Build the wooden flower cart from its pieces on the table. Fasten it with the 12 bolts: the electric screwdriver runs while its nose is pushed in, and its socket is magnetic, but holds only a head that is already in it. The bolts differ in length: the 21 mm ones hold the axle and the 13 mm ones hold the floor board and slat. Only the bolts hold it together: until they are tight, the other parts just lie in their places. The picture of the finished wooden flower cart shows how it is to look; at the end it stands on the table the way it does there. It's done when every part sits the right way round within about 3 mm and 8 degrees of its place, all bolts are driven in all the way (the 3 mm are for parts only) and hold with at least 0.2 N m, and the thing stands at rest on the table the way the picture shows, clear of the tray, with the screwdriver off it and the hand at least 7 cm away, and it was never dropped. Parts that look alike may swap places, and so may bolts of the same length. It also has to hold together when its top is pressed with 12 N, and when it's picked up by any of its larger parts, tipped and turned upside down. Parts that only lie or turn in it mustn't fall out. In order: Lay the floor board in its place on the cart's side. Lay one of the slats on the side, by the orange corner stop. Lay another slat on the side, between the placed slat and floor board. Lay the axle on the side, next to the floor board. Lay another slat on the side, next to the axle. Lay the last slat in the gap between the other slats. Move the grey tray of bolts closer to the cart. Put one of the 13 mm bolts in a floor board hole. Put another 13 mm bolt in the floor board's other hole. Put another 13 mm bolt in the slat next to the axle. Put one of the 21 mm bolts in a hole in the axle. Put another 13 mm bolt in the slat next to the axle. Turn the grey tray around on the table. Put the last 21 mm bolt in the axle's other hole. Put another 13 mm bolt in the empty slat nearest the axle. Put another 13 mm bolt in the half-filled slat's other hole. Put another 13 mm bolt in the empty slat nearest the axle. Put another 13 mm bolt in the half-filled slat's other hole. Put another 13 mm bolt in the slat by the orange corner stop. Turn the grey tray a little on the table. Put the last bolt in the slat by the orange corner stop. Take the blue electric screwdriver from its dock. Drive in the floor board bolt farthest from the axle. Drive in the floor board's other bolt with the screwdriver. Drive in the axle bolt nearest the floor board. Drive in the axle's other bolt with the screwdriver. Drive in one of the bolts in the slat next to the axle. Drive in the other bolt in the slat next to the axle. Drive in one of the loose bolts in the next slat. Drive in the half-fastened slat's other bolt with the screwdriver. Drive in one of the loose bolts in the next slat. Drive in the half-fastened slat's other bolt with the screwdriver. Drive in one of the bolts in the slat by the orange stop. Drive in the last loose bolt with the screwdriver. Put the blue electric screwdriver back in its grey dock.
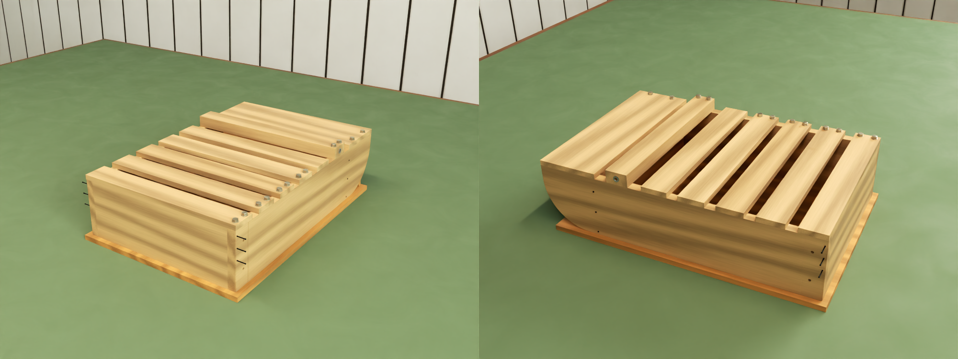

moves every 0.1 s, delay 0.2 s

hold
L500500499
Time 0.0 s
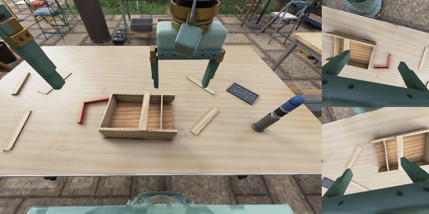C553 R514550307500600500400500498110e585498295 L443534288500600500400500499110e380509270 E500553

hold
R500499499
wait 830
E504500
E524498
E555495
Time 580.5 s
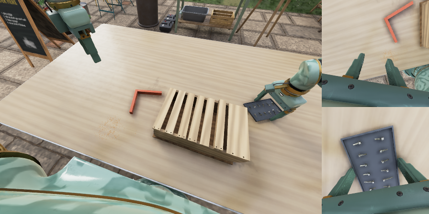C557 R616613322500600501478499598096e621540252 L444555336500600499567500426049e384510298 E518557

hold
hold
hold
R500501499499500500514
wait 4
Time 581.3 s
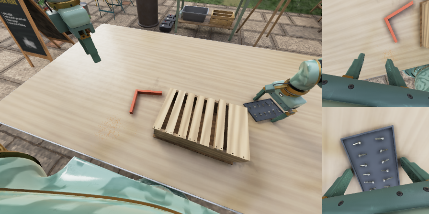C557 R618616320500600500479500598110e622544250 L446558334500600499567500425049e385513296 E518557

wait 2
R500497499
R500493499
R500487499
R501483500
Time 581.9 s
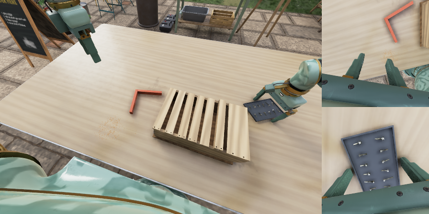C557 R616612322500600500478500598110e621540252 L444555336500600499567500426049e384510298 E518557

R501481500
R500483499
R499487499
R499492499
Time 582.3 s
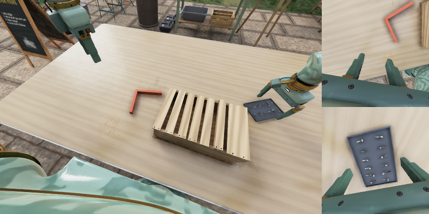C557 R618608320500600500479500598110e623539249 L446558334500600499567500425049e385513296 E518557

hold
hold
hold
hold
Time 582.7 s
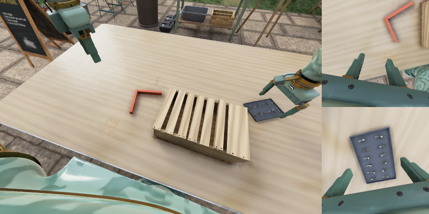C557 R618606319500600500479500598110e623538248 L446558334500600499567500425049e385513296 E518557

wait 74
R500498500501500500500
R501494502501501500500
R501491506503505501500
R501488511506509502500
R502488516509515503500
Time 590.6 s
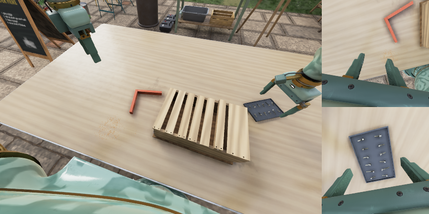C557 R618604321500600502482498598110e623538248 L446558334500600499567500425049e385513296 E518557

R504488520512521504500
R504491520514525506490
R503493517515526508500
R501495513516526509460
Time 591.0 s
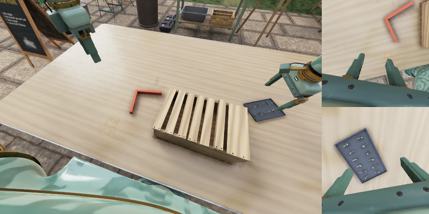C557 R620599329497598519511482598110e624539246 L446558334500600499567500425049e385513296 E518557

R499497509516527511460
R497498504515526513460
R497500499515525515460
R496501494515524516480
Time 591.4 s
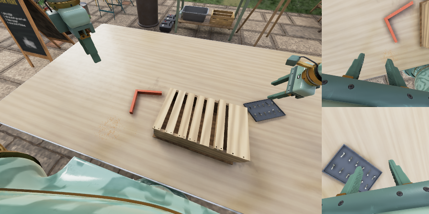C557 R619598333494590542551467579031e628545238 L446558334500600499567500425049e385513296 E518557

R494503489515523518500
R492504484515522519500
R491506479514521521500
R490508476514520522500
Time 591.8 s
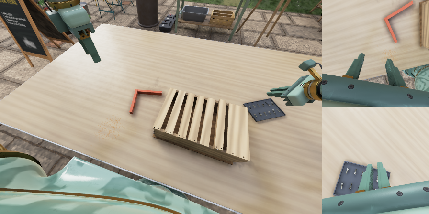C557 R615596332491577564582470549011e630547225 L444555336500600499567500426049e384510298 E518557

R489510473513518521500
R489512473511514518500
R491514477508510515500
R493513484505506510500
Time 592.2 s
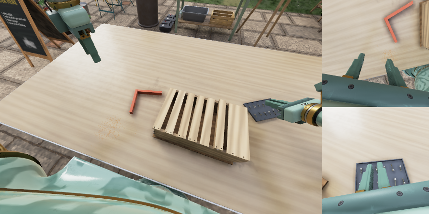C557 R613603319489560579597490520011e632552206 L446558334500600499567500425049e385513296 E518557

R495510491503503506500
R498507497
hold
hold
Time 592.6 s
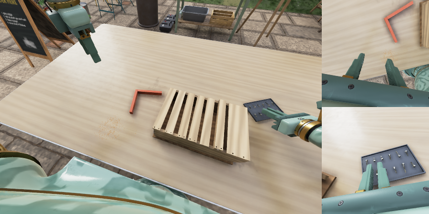C557 R611608314488554583599499514011e632554202 L446558334500600499567500425049e385513296 E518557

hold
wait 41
R499500499
R499502499
R499505499500499500500
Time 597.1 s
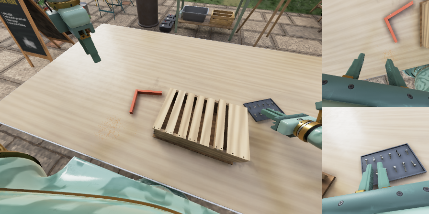C557 R611608314488554583599499514011e632554202 L446558334500600499567500425049e385513296 E518557

R499508499
R499509500500499500500
R499507500
R499504500
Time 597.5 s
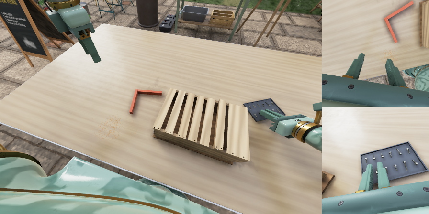C557 R610611314487555583599499515011e631555202 L446558334500600499567500425049e385513296 E518557

R499502500
hold
R500501499
R500500499500500500496
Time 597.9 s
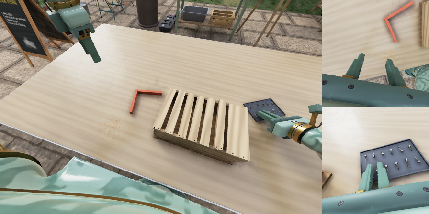C557 R610613314487554583599499516011e631556202 L446558334500600499567500425049e385513296 E518557

hold
hold
R500500499500500500497
hold
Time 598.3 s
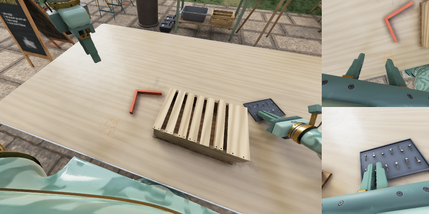C557 R610613314487554583599499516007e631556202 L446558334500600499567500425049e385513296 E518557

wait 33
R500499500
R500496500
R500492500499500500500
R499486501497500500500
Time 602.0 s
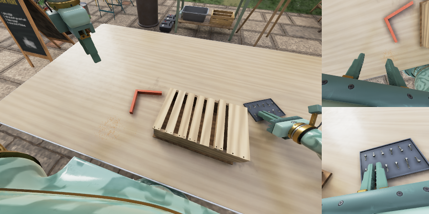C557 R610613314487555583599500516006e631556202 L446558334500600499567500425049e385513296 E518557

R496481503493500499500
R490477503486501499500
R484475502480501499500
R477475498474501498500e501492533
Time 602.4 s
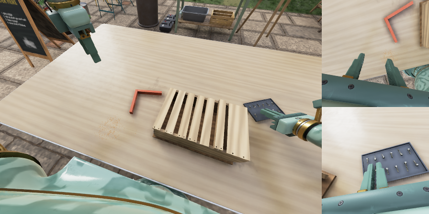C557 R609607315488561578599500515006e632552205 L446558334500600499567500425049e385513296 E518557

R472476492470502498500
R469477483469502497500
R467480475469502497500
R466483468469503496500
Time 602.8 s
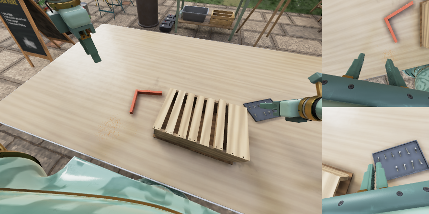C557 R599597313491586550599503512006e632549221 L446558334500600499567500425049e385513296 E518557

R464485464470503496500
R464488460473503496500
R464490457475502496500
R466492455476502496500
